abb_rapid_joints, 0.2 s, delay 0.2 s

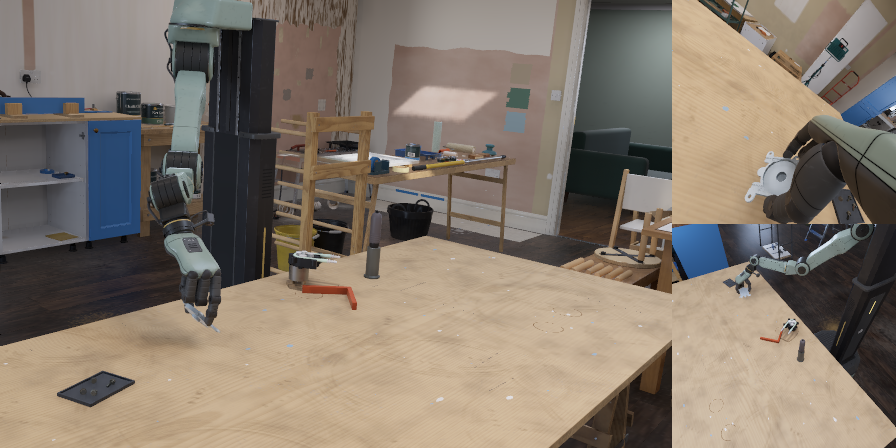R joints -46 42 55 20 -64 -37, 539 593 78, 5 1 -100, 19 98 2, 41, tips 20 15 149, 20 97 150, 8 53 78, -13 51 69. Torso joints 624. Base. Camera 1502 1719 615, -76 -61 -22, -64 77 7
MoveAbsJ [-46.4,42.2,54.7,19.7,-64.3,-36.7], vmax, fine, tool0;
g_MoveTo 40.9;
Set_thumb [20.2,15.2,148.6];
Set_index [19.6,97.1,150.0];
Set_middle [8.2,53.4,77.9];
Set_ring [-13.5,50.6,69.0];
Set_torso [623.8];
Set_base [0.0,0.0,0.0];

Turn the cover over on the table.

MoveAbsJ [-51.6,36.1,64.5,4.1,-59.7,-36.4], vmax, fine, tool0;
g_MoveTo 25.7;
Set_thumb [19.8,21.7,148.0];
Set_index [19.6,91.1,149.2];
Set_middle [8.2,52.8,78.1];
Set_ring [-13.5,49.9,69.7];
Set_base [0.1,0.0,0.0];
